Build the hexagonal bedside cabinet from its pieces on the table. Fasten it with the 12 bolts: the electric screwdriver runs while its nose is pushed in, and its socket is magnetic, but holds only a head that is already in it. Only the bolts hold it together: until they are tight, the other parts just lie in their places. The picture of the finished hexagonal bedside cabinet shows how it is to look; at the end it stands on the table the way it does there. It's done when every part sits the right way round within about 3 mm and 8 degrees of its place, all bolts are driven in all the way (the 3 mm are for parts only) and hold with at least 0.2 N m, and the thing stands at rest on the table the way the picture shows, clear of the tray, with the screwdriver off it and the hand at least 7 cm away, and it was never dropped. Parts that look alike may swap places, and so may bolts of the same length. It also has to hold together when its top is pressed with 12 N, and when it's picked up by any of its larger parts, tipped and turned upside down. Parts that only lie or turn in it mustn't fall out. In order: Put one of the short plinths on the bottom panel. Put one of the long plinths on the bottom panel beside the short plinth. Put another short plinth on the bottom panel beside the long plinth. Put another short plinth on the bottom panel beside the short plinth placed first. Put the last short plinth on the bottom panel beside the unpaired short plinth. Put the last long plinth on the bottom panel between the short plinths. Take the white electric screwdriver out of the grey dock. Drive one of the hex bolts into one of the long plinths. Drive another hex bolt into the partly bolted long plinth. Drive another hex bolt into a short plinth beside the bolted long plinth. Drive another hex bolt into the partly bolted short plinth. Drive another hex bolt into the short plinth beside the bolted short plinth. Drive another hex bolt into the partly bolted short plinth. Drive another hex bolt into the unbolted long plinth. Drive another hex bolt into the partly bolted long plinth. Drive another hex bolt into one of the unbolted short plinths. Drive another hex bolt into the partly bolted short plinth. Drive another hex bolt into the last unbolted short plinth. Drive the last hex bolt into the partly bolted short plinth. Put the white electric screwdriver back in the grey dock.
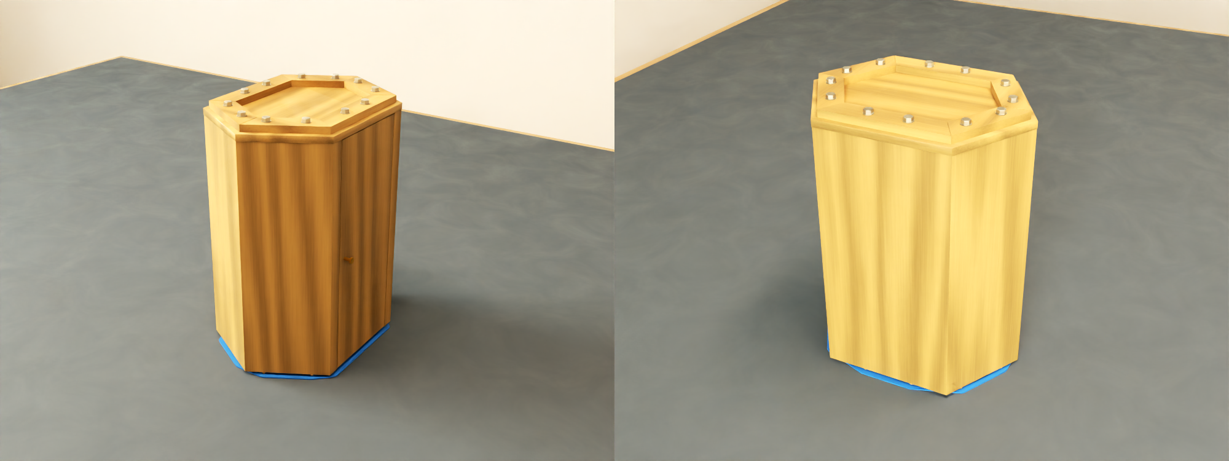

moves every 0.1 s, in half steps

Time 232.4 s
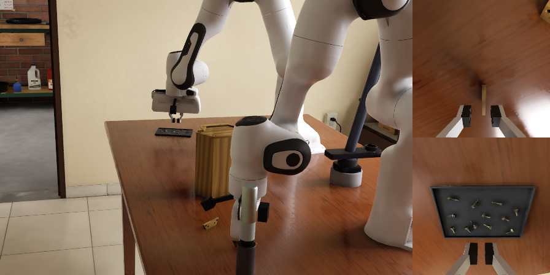C517 R472648782500600501400500507010e535508748 L527651535500600500525500597026e584505543

L497524494
L497512490
L499506488
L497500488500498500500
L497500490
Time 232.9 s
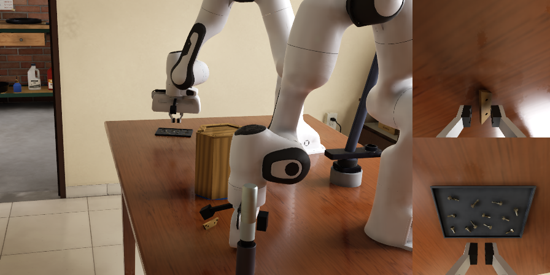C517 R472648782500600501400500507010e535508748 L526655532500600500525500597026e581508542

L498500496
L500500502
L501500508
L503500510
hold
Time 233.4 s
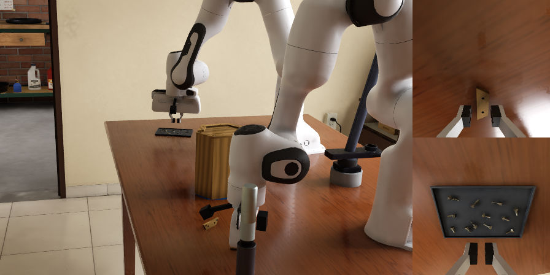C517 R472648782500600501400500507010e535508748 L526655533500600500524500597026e581508542

L500500502
hold
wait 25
L500502500
L502506500500502500500
L502506500
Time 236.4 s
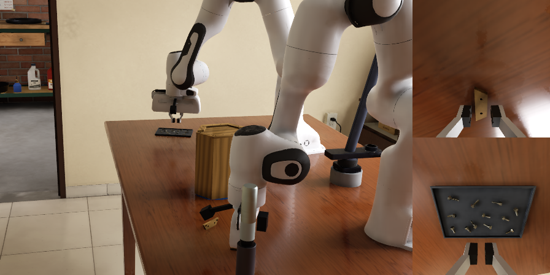C517 R472648782500600501400500507010e535508748 L527656533500600500525500597026e580508542

L502506500
L500504500
L500504500
hold
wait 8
L500502502
